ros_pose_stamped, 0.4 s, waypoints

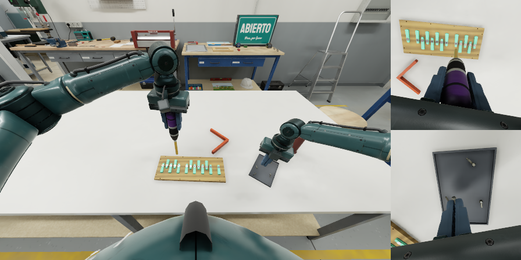R 465 -309 46, 2 12 -99, -47 -88 -11, 2. L 465 77 266, 3 0 -100, 17 99 1, 32. Base. Head 0 42. Camera 113 0 561, 74 0 -67, 0 -100 0
right_pose: {position: {x: 0.4654, y: -0.3094, z: 0.0465}, orientation: {x: -0.969, y: 0.241, z: 0.007, w: 0.060}}
right_gripper: {position: 0.0016}
left_pose: {position: {x: 0.4646, y: 0.0772, z: 0.2660}, orientation: {x: 0.086, y: 0.996, z: 0.002, w: 0.014}}
left_gripper: {position: 0.0324}
base: {forward: 0.0000, left: 0.0000, turn_left: 0.000}
head: {pan: 0.003, tilt: 0.733}

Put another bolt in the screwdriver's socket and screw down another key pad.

right_pose: {position: {x: 0.4640, y: -0.2590, z: 0.0487}, orientation: {x: -0.839, y: 0.518, z: 0.065, w: 0.152}}
right_gripper: {position: 0.0000}
left_pose: {position: {x: 0.4643, y: 0.0769, z: 0.2668}, orientation: {x: 0.086, y: 0.996, z: 0.002, w: 0.014}}
left_gripper: {position: 0.0000}
base: {forward: 0.0000, left: -0.0001, turn_left: 0.000}
